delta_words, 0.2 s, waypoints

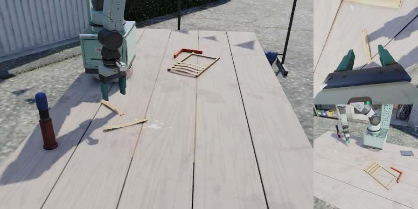R -168 560 1099, 0 100 0, -75 0 -66, 70. Camera 634, 0 48 88, 100 0 0

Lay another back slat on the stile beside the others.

R left 1 down 10 away 1 close 4
